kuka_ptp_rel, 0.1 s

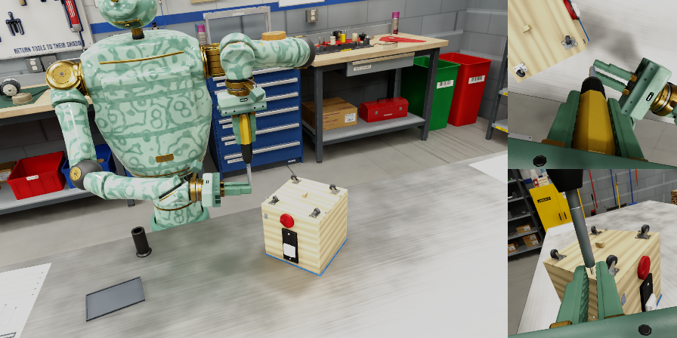R joints 43 2 -62 73 114 -28 -67, 462 211 222, 17 98 -10, 99 -17 0, 10. L joints 102 46 -84 102 140 -124 101, 466 223 372, -1 0 -100, 0 -100 0, 28. Torso joints 378. Base. Camera 1318 51 730, -87 19 -46, 26 96 -9

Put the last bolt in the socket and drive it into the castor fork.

R: PTP_REL {A1 0.47, A2 1.30, A3 -0.68, A4 1.31, A5 -0.62, A6 0.36, A7 1.47}
R: GRIP(9.4)
L: PTP_REL {A1 -0.01, A2 0.02, A3 0.01, A4 -0.10, A5 -0.01, A6 -0.03, A7 -0.10}
L: GRIP(0.0)
